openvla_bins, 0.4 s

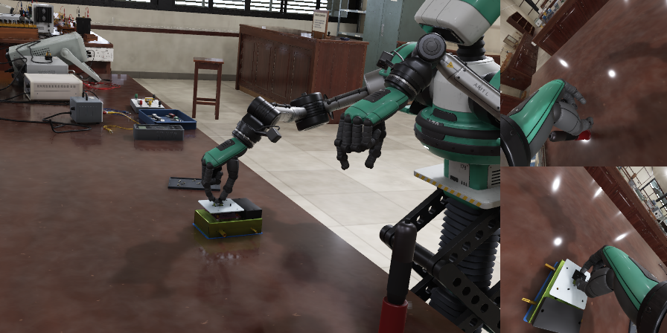R -76 67 1477, -10 95 30, -92 3 -40, 4, tips 15 34 124, 15 62 125, 7 44 69, -10 41 61, -21 40 55. L 189 -9 1110, -7 96 26, 93 -3 36, 19, tips 15 -23 124, 15 -71 126, 6 -44 74, -9 -40 66, -21 -39 59. Base. Camera 540, 8 -96 -26

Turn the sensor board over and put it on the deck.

128 128 128 128 128 128 25 128 126 128 128 130 128 128 128 128 128 128 128 128 128 128 128 128 128 128 128 128 52 128 128 128 128 128 128 128 128 128 128 128 128 128 128 128 128 128 128
